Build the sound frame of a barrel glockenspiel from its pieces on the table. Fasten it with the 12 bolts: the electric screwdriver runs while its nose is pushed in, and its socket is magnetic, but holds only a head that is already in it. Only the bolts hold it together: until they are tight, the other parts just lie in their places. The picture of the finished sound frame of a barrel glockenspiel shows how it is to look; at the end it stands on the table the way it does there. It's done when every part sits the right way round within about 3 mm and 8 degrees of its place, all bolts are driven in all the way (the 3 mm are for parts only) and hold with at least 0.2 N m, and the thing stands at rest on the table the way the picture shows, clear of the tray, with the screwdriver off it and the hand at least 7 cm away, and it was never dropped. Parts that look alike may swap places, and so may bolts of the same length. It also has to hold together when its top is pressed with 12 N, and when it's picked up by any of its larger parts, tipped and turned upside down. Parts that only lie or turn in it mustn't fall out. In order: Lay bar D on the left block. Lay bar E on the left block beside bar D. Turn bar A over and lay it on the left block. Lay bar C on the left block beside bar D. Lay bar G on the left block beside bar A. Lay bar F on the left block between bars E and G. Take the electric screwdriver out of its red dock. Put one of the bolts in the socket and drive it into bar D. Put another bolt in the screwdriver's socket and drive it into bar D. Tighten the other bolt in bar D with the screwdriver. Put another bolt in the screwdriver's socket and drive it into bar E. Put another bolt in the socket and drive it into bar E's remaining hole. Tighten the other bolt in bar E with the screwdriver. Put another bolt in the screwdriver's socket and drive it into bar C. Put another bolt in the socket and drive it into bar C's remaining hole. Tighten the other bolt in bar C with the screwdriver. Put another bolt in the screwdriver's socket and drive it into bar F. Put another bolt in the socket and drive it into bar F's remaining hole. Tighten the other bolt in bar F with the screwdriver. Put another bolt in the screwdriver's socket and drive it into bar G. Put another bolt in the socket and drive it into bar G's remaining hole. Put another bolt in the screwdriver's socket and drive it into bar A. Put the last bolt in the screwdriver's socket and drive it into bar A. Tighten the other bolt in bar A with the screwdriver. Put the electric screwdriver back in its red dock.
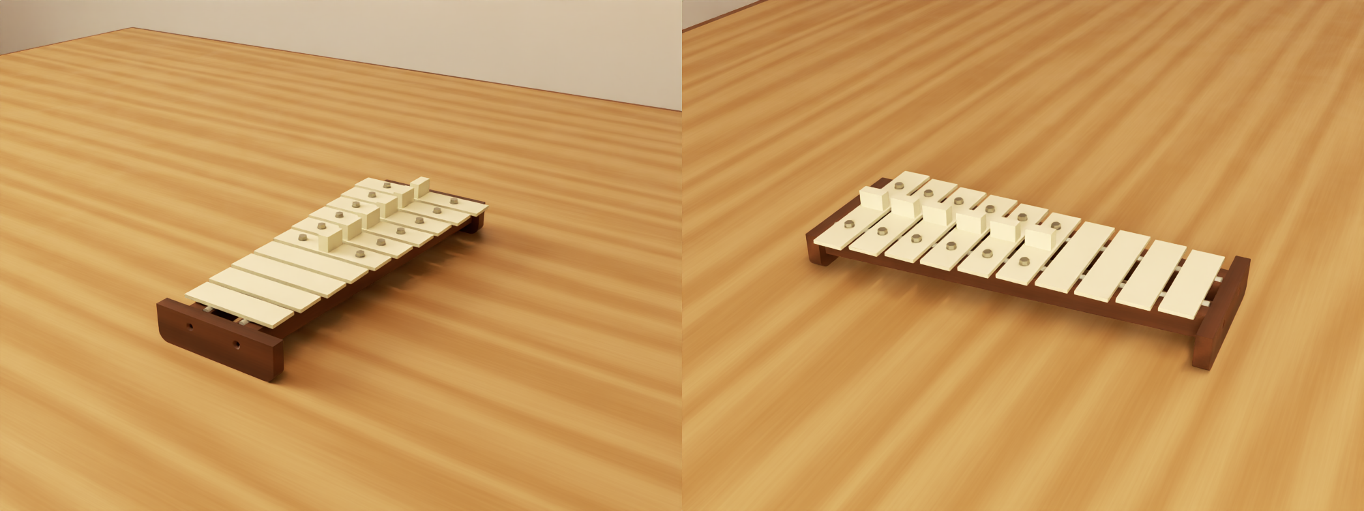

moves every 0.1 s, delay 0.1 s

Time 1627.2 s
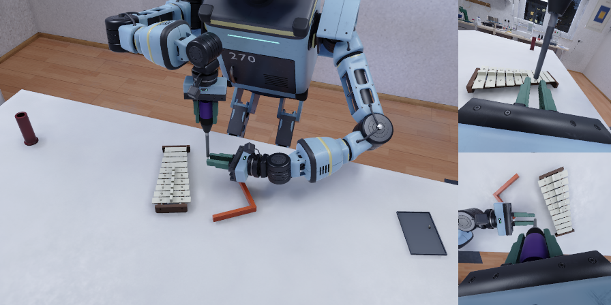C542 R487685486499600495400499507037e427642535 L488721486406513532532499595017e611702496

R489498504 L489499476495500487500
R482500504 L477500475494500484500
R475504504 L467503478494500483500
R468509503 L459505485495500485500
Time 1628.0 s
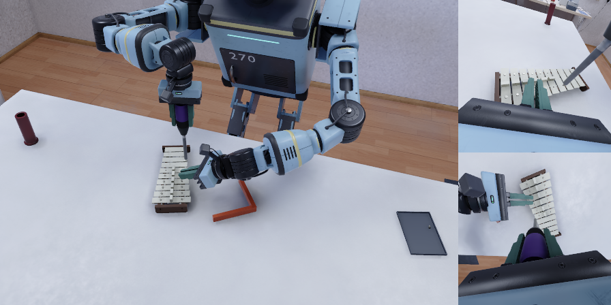C542 R467690488499600495400500507037e413647545 L463724471418550528533500595000e577680484

R497514500 L488511498499500497500
R499510500 L495513499
R499506500 L499512500
R500503500 L500509500
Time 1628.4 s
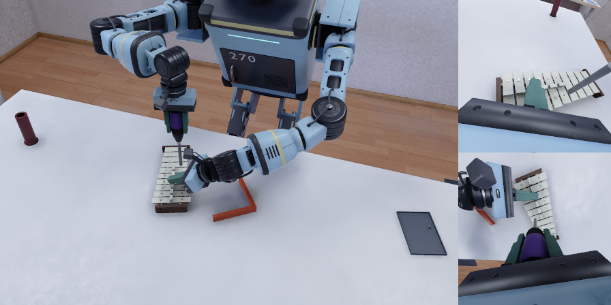C542 R465696488499600494400499507037e412650545 L459729471421554528533500595000e571682485

R501502500 L500506500
R500501500
R500501500
hold
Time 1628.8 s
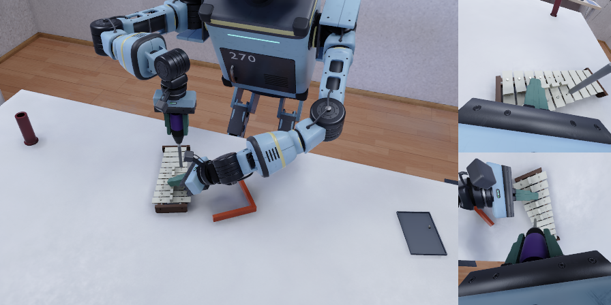C542 R466697488499600494400499507037e412650545 L459730470420553527532500595000e571683486

hold
hold
hold
hold
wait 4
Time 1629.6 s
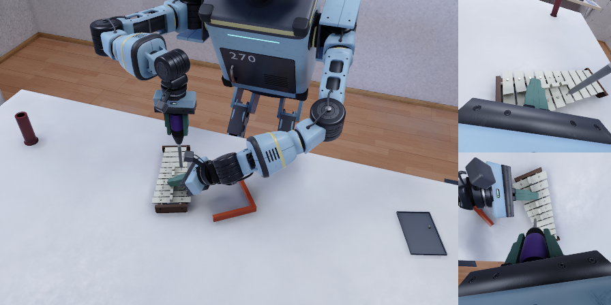C542 R466698488499600494400499507037e412650545 L459730470420553527532500595000e571683486

hold
hold
hold
hold
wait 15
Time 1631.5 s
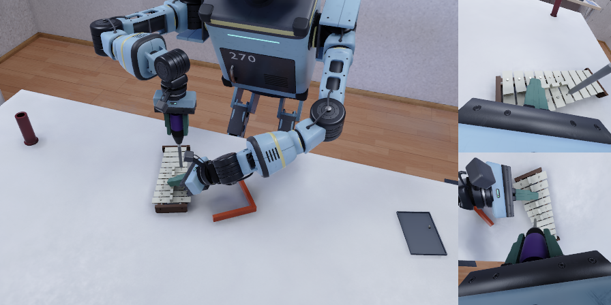C542 R466697488499600494400499507037e412650545 L459730470420553527532500595000e571683486

hold
hold
hold
hold
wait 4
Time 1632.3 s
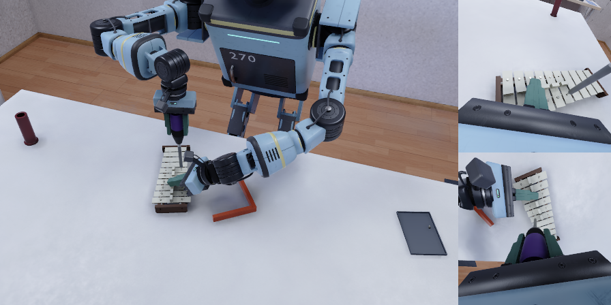C542 R466697488499600494400499507037e412650545 L459730470420553527532500595000e571683486

hold
hold
hold
hold
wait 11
